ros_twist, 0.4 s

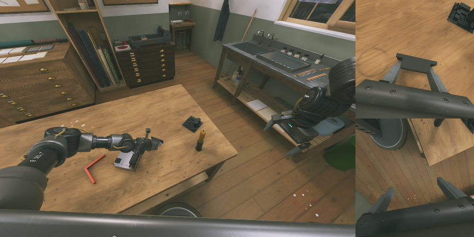R 400 -400 371, 0 0 -100, 97 23 0, 110. L 560 176 51, 58 -21 -79, -33 -94 0, 64. Base. Camera 129 3 799, 66 2 -75, 3 -100 0

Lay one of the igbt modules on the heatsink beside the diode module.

right_twist: {linear: {x: 0.000, y: 0.000, z: 0.000}, angular: {x: 0.00, y: 0.00, z: 0.00}}
right_gripper: {position: 0.110}
left_twist: {linear: {x: 0.000, y: 0.000, z: 0.015}, angular: {x: -0.06, y: 0.00, z: 0.09}}
left_gripper: {position: 0.054}
cmd_vel: {linear: {x: 0.000, y: 0.000}, angular: {z: 0.000}}
